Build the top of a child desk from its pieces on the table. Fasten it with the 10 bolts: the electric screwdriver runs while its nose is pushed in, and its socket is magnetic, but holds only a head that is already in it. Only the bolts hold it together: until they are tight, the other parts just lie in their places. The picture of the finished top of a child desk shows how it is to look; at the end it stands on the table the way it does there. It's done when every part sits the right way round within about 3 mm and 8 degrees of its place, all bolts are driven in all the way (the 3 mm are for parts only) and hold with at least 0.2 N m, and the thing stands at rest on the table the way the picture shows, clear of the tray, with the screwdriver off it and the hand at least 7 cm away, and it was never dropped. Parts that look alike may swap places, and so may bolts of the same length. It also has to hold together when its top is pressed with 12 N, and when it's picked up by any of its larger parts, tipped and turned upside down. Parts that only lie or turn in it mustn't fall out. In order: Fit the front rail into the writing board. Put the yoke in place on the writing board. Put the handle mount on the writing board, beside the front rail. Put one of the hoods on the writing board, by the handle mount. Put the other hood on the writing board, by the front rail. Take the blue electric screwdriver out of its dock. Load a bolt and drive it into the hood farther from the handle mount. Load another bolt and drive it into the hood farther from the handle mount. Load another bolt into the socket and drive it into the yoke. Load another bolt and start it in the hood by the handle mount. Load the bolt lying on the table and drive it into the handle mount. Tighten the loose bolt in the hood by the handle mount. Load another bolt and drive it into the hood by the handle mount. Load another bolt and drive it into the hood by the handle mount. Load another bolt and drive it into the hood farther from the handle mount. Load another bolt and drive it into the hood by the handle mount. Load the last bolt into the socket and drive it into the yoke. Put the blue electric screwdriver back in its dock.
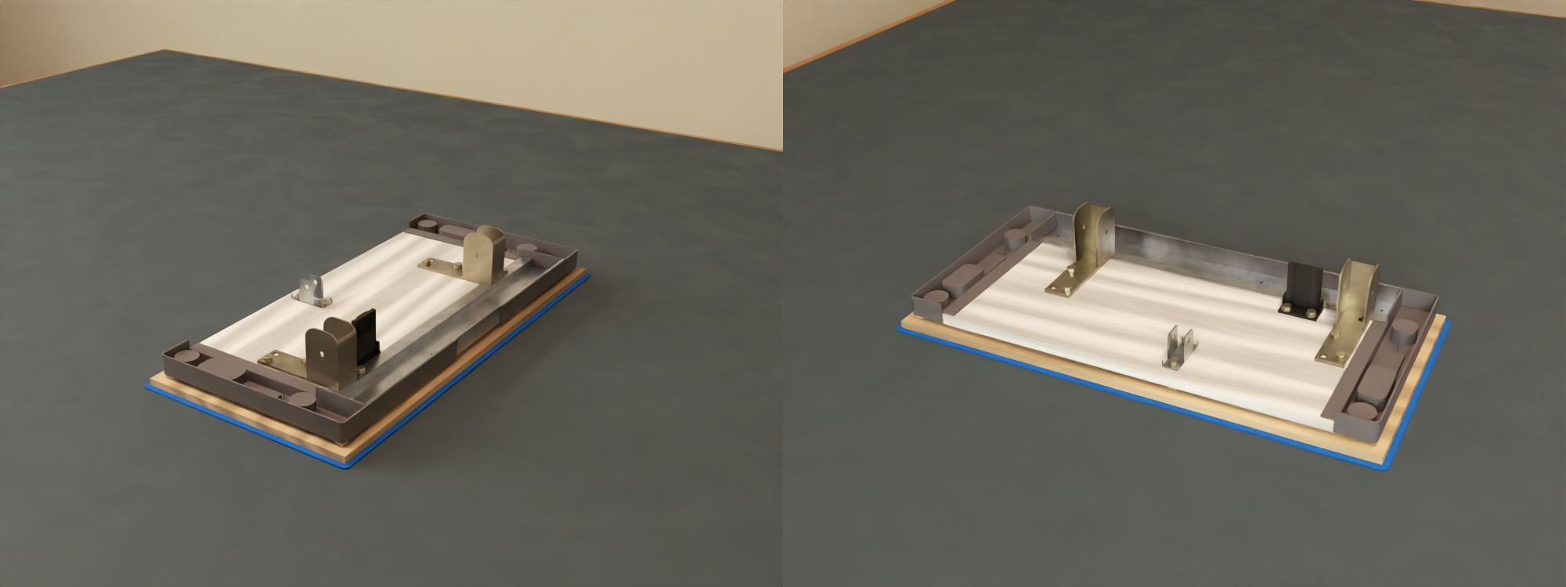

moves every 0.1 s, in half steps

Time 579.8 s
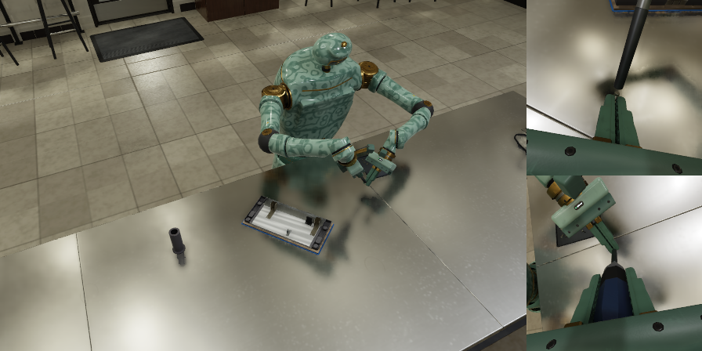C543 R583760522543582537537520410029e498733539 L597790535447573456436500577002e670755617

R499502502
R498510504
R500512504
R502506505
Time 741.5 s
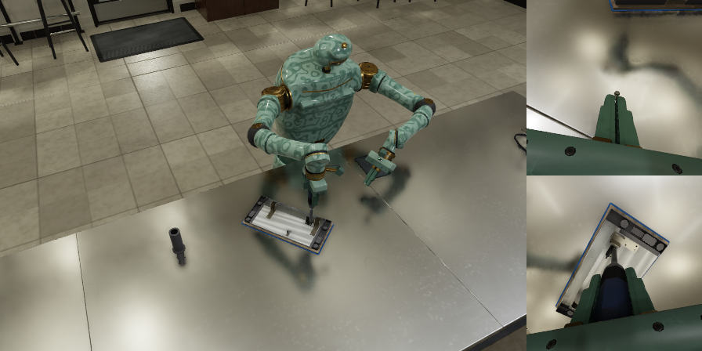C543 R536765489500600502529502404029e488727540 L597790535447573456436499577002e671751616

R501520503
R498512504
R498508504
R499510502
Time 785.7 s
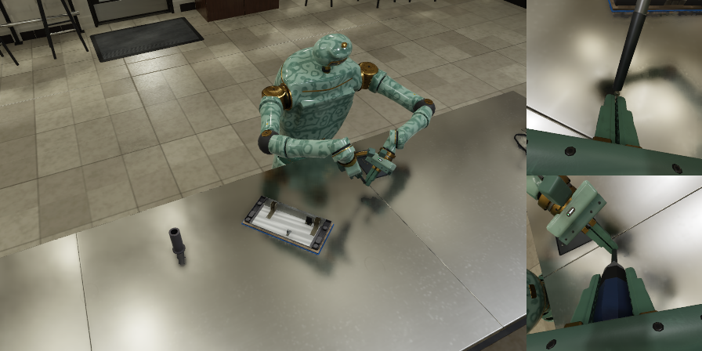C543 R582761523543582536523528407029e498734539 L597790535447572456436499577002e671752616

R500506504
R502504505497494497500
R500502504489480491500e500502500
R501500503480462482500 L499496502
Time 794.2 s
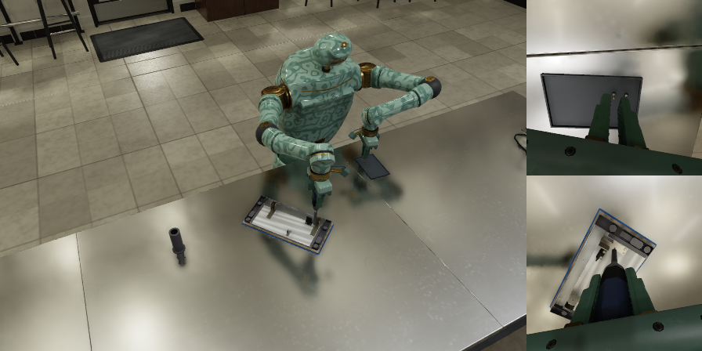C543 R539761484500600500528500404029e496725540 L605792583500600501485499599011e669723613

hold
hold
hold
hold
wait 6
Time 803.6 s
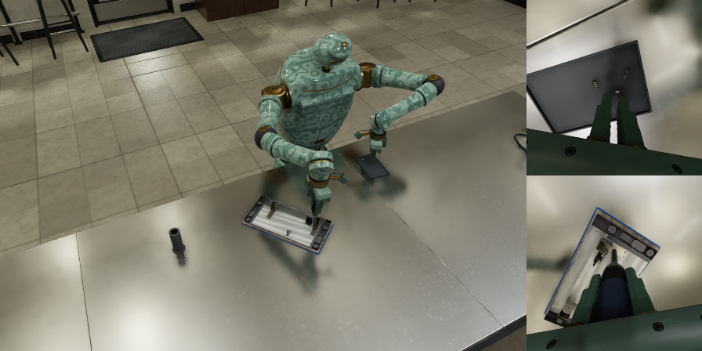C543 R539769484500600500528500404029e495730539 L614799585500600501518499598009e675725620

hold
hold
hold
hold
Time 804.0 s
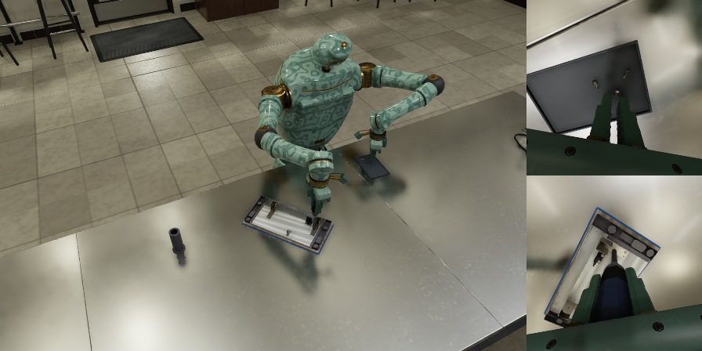C543 R539769484500600500529500404029e495730539 L614799585500600501518499598009e675725620

R499506502 L502504501500502500500
R499508502 L501510503500504500500
L501512503500504500500
R497508501 L502508501
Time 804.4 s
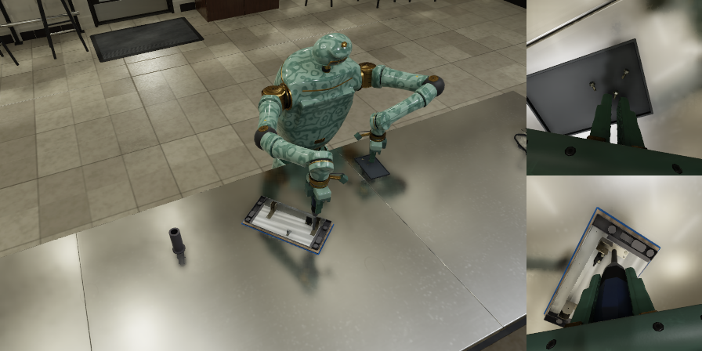C543 R539769484499600500529500404029e495730539 L615801585500600501521499598009e675726620

R499508502 L500504500
R499510502 L500504500
hold
L498500499
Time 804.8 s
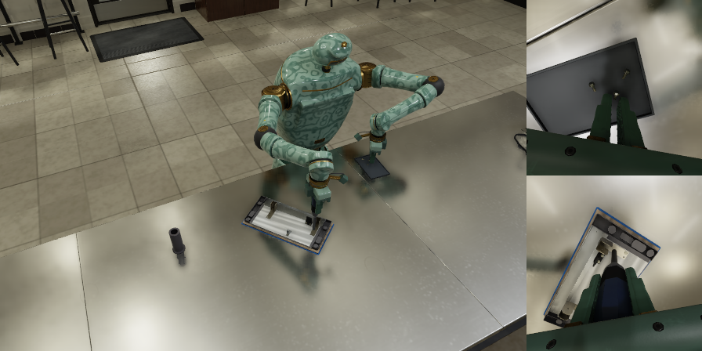C543 R539769484499600499529500404029e494730539 L615802585500600501521499598009e675726620

L498500499500500500491
hold
hold
hold
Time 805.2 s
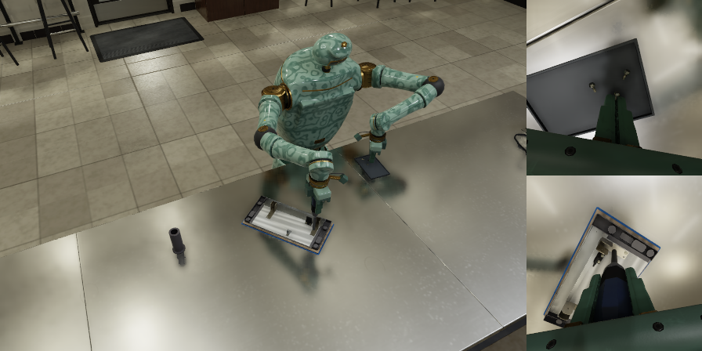C543 R539769484499600499529500404029e494730539 L615802585500600501521499598002e675726619

hold
hold
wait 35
L500498500
R499504502 L500494500
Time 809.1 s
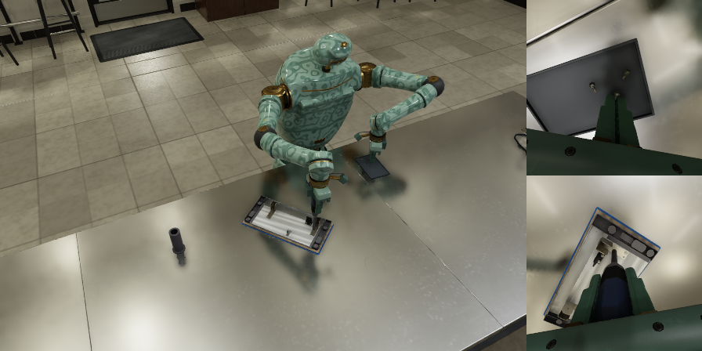C543 R539769484500600499528500404029e494730539 L615802585500600501521499598002e675726619

R499500502 L498488499
R499494502 L497480497499498502500
R499484502 L495474491498494505500
R499470502 L491472476497486512500
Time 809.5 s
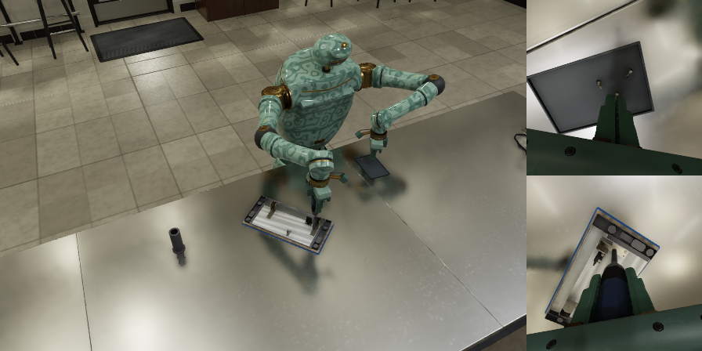C543 R539767484499600500528500404029e495729539 L614797583497600499517501598002e675725620

R498454504 L483474460495478520500
R501448503 L474482440494470528500
R506448505 L470490425491462535500
R516452514502500495500 L469494418489458539500
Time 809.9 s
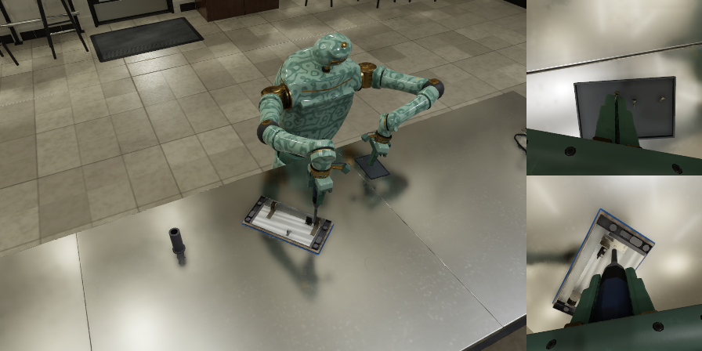C543 R540756485500600500528500404029e497723540 L608794569477597492491507599002e676730620

R527460528506500487500 L468494415489456539500
R545476542508500482500 L467494413488456541500
R560492551512498479500 L467494413488456541500
R570504560516498474500 L471492413489456539500
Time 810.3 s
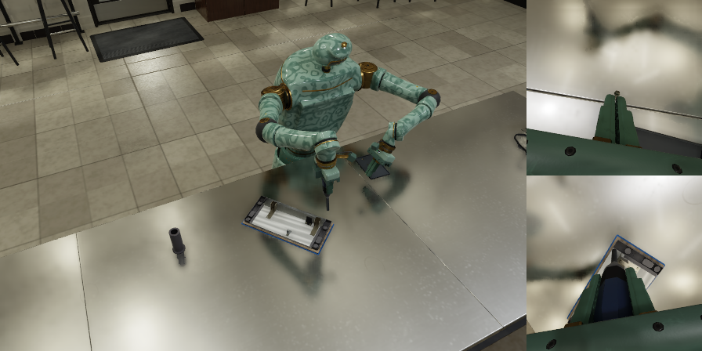C543 R549753492511599506529502404029e496721540 L602793552457587476462506592002e675742619

R572506565519500473500e486516498 L477488419488460536500
R572506570520500474500 L479490434489466530500e488534492
R574506570522500475500 L483492451492474523500
R571502567522498475500 L487490470494486513500
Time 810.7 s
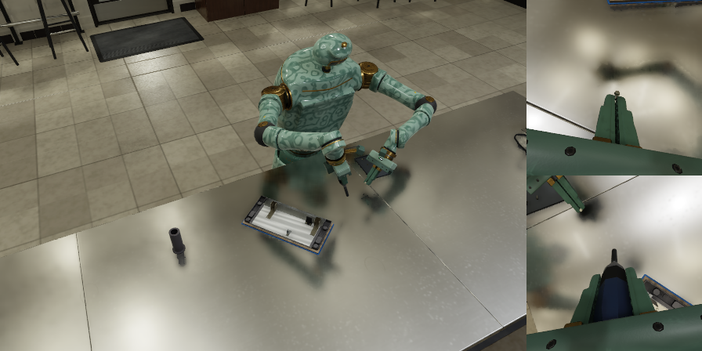C543 R567754509532592522531512406029e495725540 L598791536447574458438500578002e672749617

R568506563523498478500 L491496485498492505500
R562510557521500483500
R554512551517500486500
R540512538511498490500
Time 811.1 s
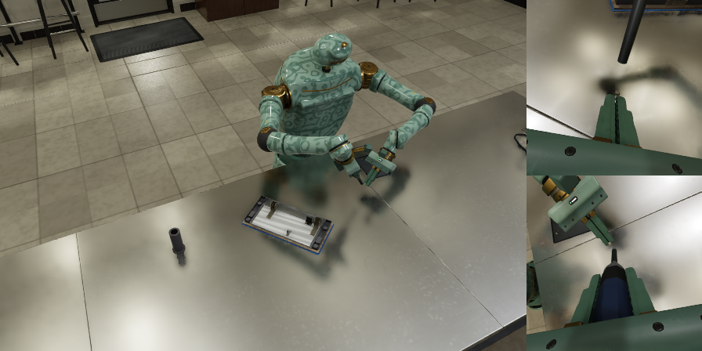C543 R580757520542584534533521408029e497731539 L597790535447573456436500577002e671750616

R526514525507498494500
R516510514503500497500
R507506508
hold
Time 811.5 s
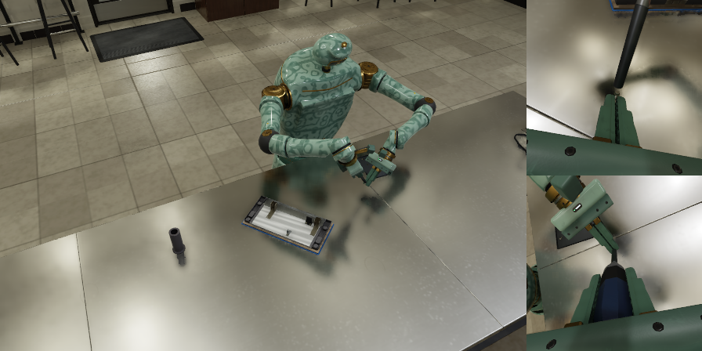C543 R583760522543583536534522409029e499734539 L597790535447573456436500577002e671750616

hold
hold
hold
hold
hold
R499498502501500498500
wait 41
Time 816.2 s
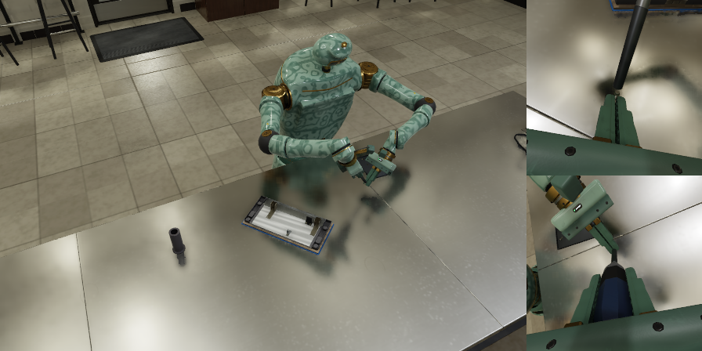C543 R583760522544582536534522409029e498734539 L597791535447573456436500577002e671750616

R499500502
R497506503
R498510505
R499508506 L499496502
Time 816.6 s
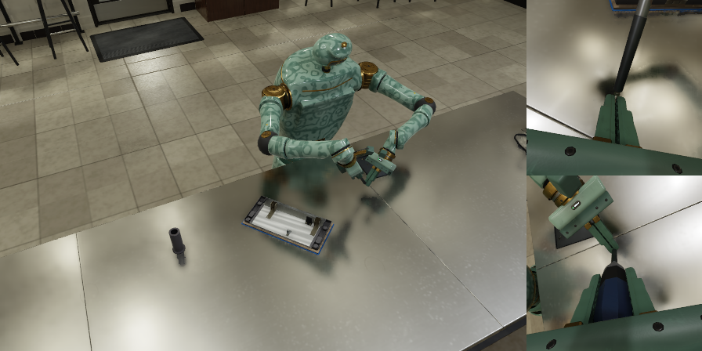C543 R582762523544582536534522409029e498735539 L597791535447573456436500577002e671750616

R500506504503504503500
R501502503507516508500
R503500503518534514500
R501500503532560526500
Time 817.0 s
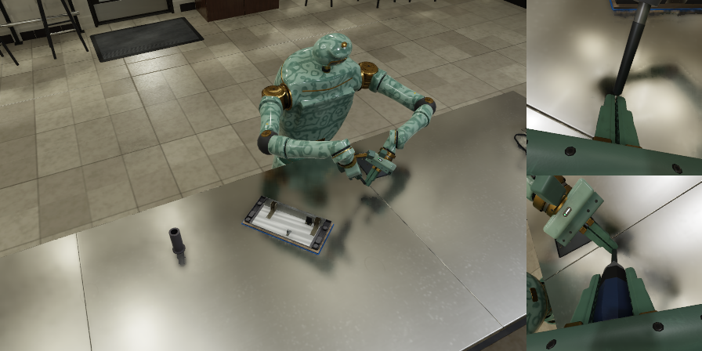C543 R583763523544582536513534407029e497735539 L597791535447573457436499577002e671750616

R501500503542578534500
R501500503545582536500
R501498503542576534500
R499498502531558525500
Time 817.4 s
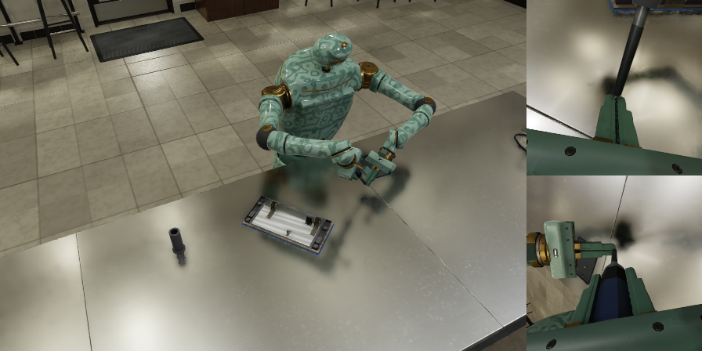C543 R583763523544582537452556432029e496729539 L597790535447573456436500577001e671750616

R501498503511522509500
R499500502484470486500
R500500504464430468500e501520498
R498500504455416462500
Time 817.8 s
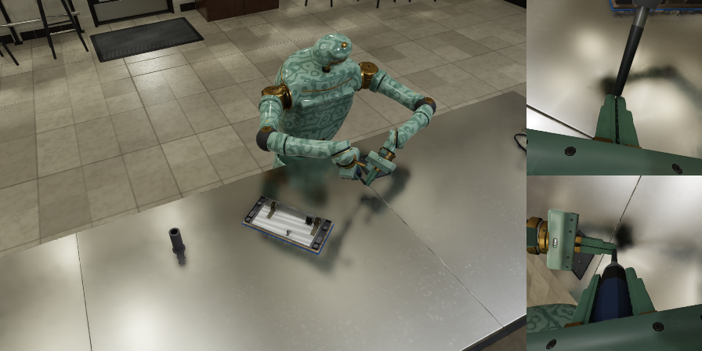C543 R583763523544582537480549415029e496730539 L597790535447573456436500577002e671750616

R501498503455420464500
R501498503462428468500
R499500502473448477500
R502500501491484491500
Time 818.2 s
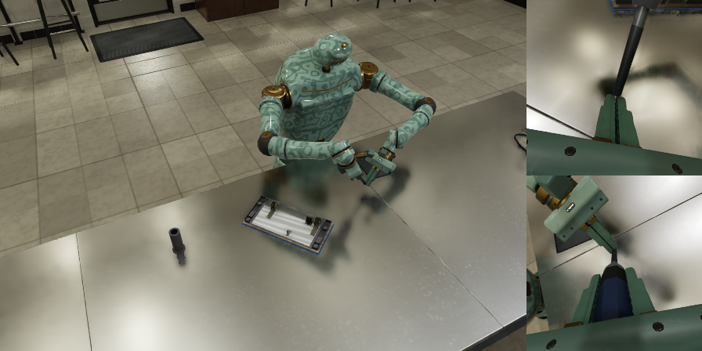C543 R583763523544582537529526408029e498736539 L597790535447573456436500577002e671750616

R502498501503508503500
R501498503505510504500
hold
hold
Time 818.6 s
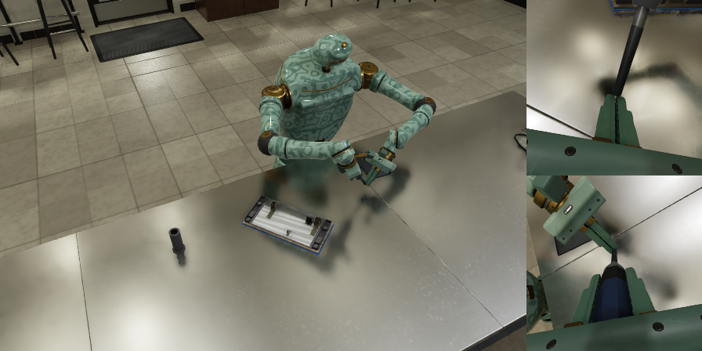C543 R583763523544582537524529407029e498735539 L597790535447573457436500577002e671750616

hold
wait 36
L498498499499500502515
L498498499499500502513
L499500502
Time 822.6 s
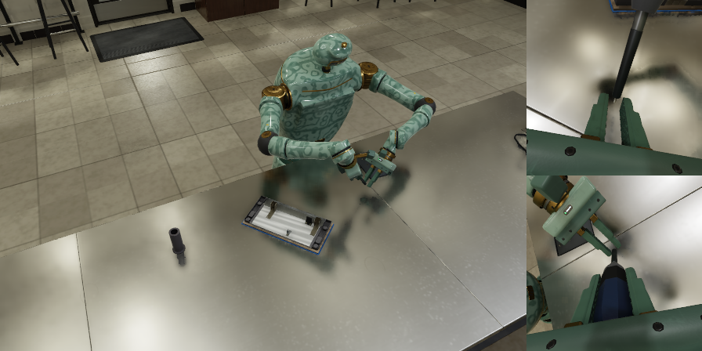C543 R583763523544582537524529407029e498736539 L597790535447572456436499577015e671750616

hold
R498494499 L503498503
R496490498 L504496506
R488484497497500501500 L507492510501502498500
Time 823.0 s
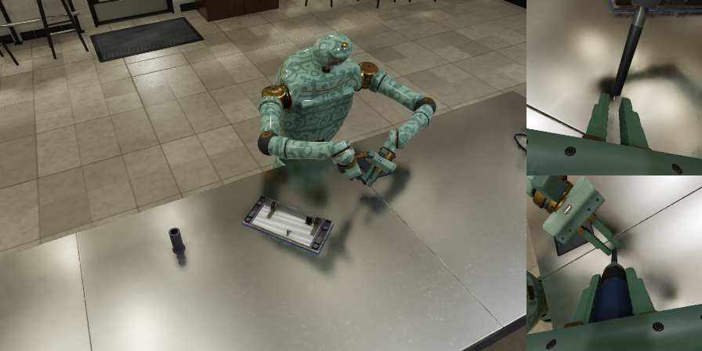C543 R583763523544582537524529407029e498735539 L597790535447572456436499577015e672750616

R478478495497500503500 L510486518502502496500
R464472493490498507500 L514486533505506489503
R447472491484498510500 L518492548508510482500
R426470489479498517500 L521498564514514473493
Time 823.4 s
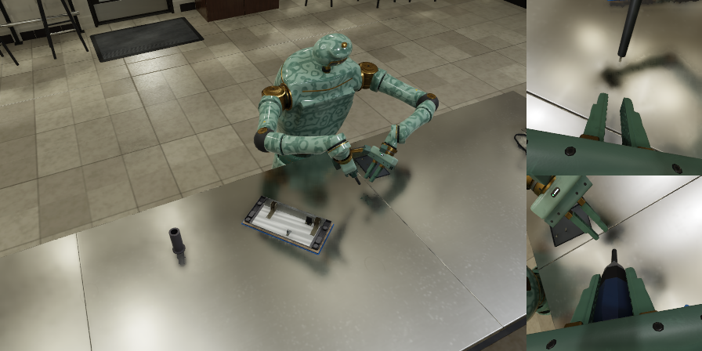C543 R575758521540587530523523405029e493731539 L600788542451578461439501580018e674746619

R411470488476498520500 L523502581520520465500
R406468490473500521500 L526506588523522460494
R403470491474500519500 L525508590523522458500
R405470492477502518500 L524506588523524458500
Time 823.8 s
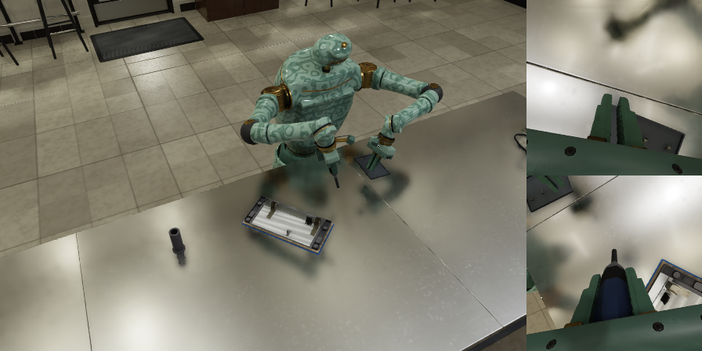C543 R558753519528595515521509403029e480724543 L605789558467592478451504587009e676734620

R407468491477504516500 L524506588523524458500
R410466490477504512500 L523508581522520462500
R411466488477504507500 L520510564518516471500
R407466487480504506500 L515510544513510480500
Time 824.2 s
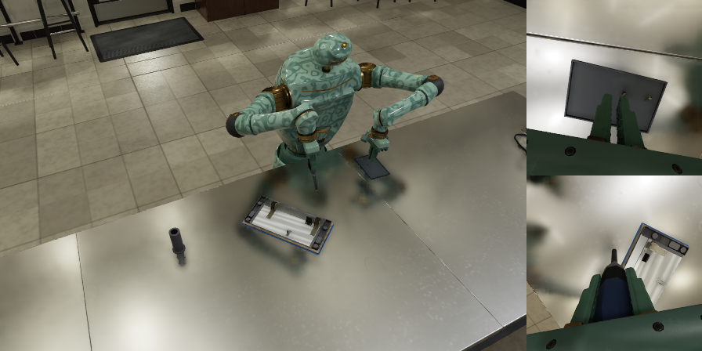C543 R535745516518598494518491402029e466721550 L611791577495600497468501595009e673724618

R406464489480504506500 L508508526508506488500
R405464492482504505500 L503506512
R405464492483504503500
R411474493488502503500 L499500502501500498500
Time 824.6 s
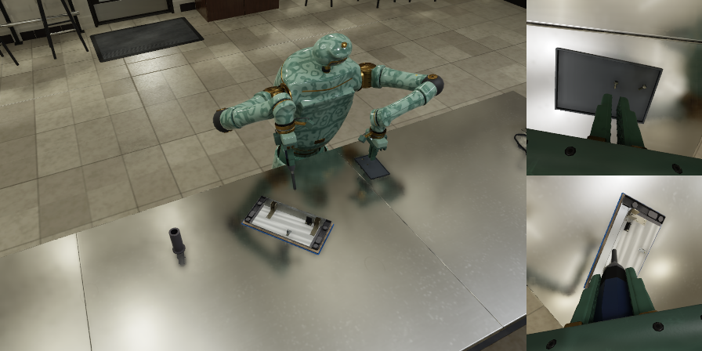C543 R515738513514597480515478404029e454721558 L612793580500600500470500595009e673723617

R419486494493502506500
R435508499505502509500
R456536504518500513500
R473560507526500516500
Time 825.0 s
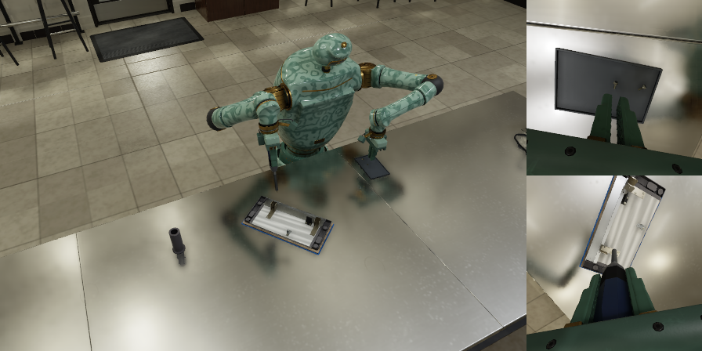C543 R501741513508598484516483403029e448723563 L612793580501600501470499595009e672723617

R488576508528500515500
R494574508521500512500
R499564508510500507500
R499546506504500502500
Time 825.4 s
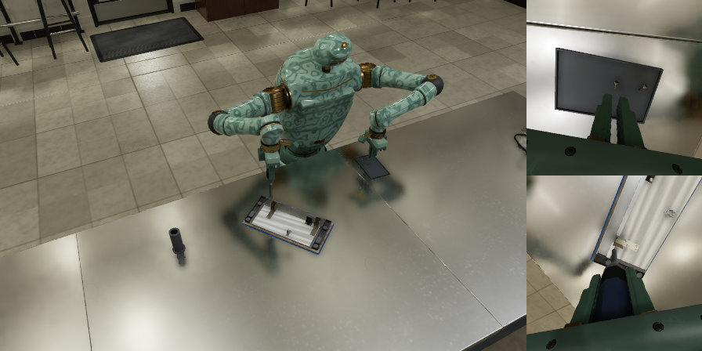C543 R499755514500600499517499401029e449727561 L612793580501600501470499595009e672723617

R499528502
R499512502
R501502503
hold
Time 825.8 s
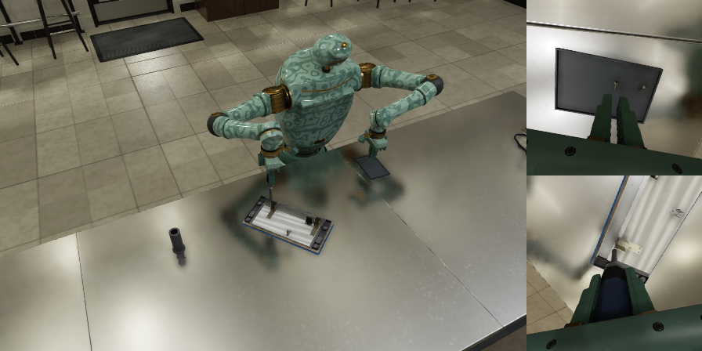C543 R499761515500600500517500401029e448729562 L612793580501600501470499595009e672723617

hold
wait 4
R499498502
hold
hold
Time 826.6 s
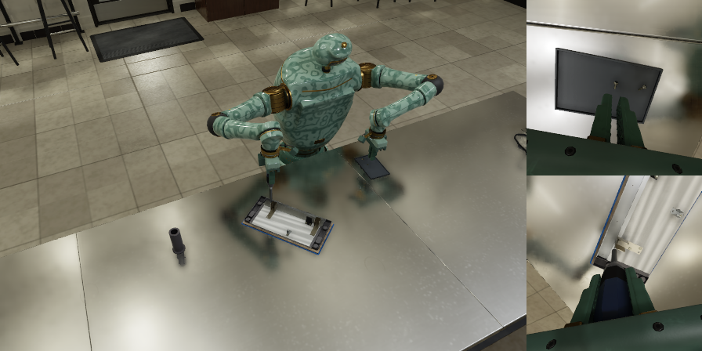C543 R499762515500600500517500401029e448729562 L612793580501600501470499595009e672723617

hold
hold
hold
hold
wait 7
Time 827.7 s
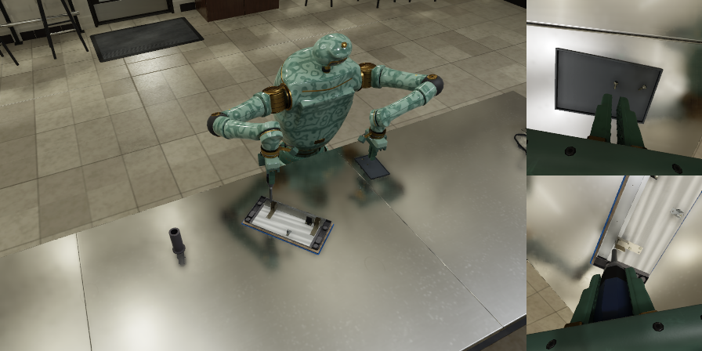C543 R499762515500600500517500401029e448729562 L612793580501600501470499595009e672723617

hold
hold
hold
R500502500 L500510500
R500510500 L500522500
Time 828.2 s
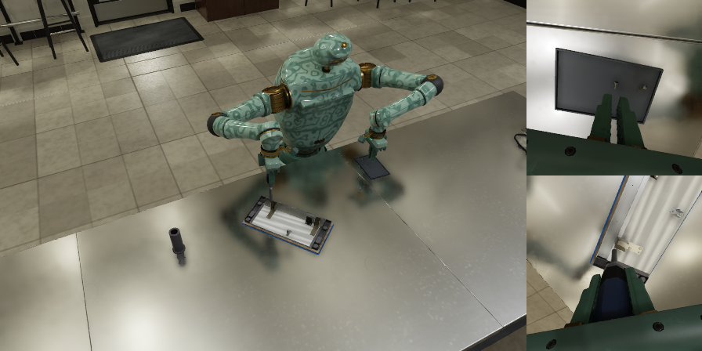C543 R499762515500600500517500401029e448729562 L612794580501600501470499595009e672723617

R500516500 L502532501500498500500
R500516500 L501534503
R499510502 L499526502
R499504502 L499516502
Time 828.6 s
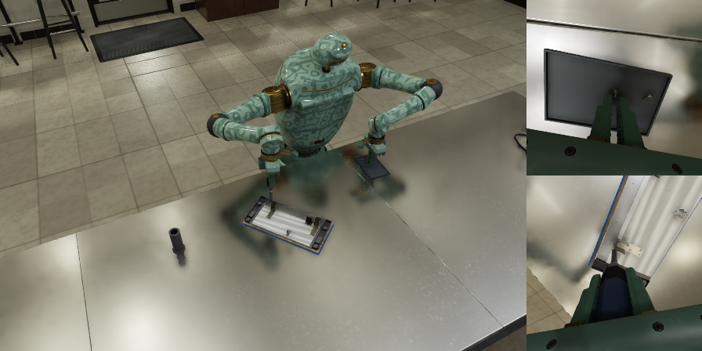C543 R499765514500600500517500401029e448731562 L612800580501600501469499595009e672728616

R497502501 L499508502
R499502502
R498502504 L499500502
R499502502
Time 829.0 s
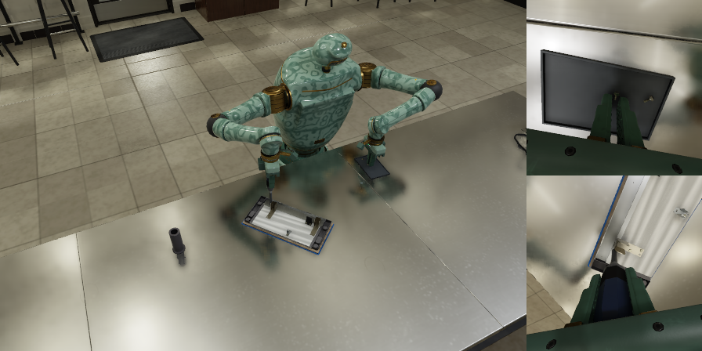C543 R499766514500600500517500401029e447731562 L612802580501600501469499595009e672728616

R499502502 L500500500
L500500500
hold
L499500502500500500491
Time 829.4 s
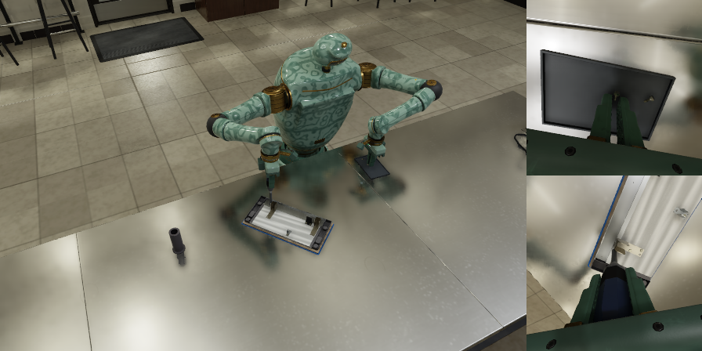C543 R499766514500600499517500401029e447731562 L612802580501600501469499595009e672728615

hold
hold
hold
hold
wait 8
